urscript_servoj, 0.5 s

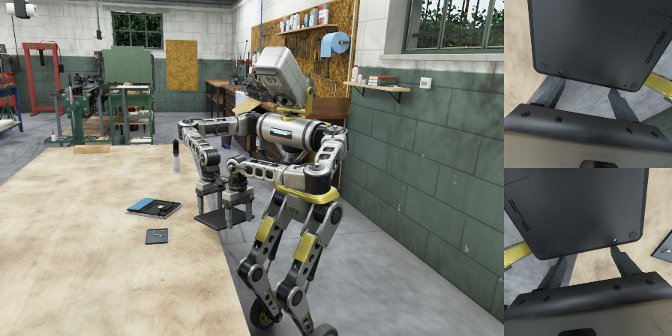R joints 87 29 -100 105 85 -82 -13, 401 -87 829, -2 -4 -100, 100 0 -2, 80. L joints 75 27 -86 104 77 -95 -14, 401 81 833, -1 7 -100, -100 0 1, 80. Torso joints 355. Base. Camera 1243 1020 1395, -66 -69 -28, -73 69 2
servoj([1.5164, 0.5073, -1.7408, 1.8309, 1.4794, -1.4363, -0.2320]) # right
rq_move(69) # right
servoj([1.3158, 0.4791, -1.4927, 1.8163, 1.3359, -1.6573, -0.2465]) # left
rq_move(69) # left
set_torso([0.355])
set_base([0.000, 0.000, 0.0000])

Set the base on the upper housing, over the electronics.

servoj([1.5144, 0.5189, -1.7357, 1.8430, 1.4865, -1.3869, -0.2230]) # right
rq_move(70) # right
servoj([1.3070, 0.4510, -1.4810, 1.8054, 1.3351, -1.6196, -0.2426]) # left
rq_move(70) # left
set_torso([0.357])
set_base([0.007, 0.000, -0.0323])
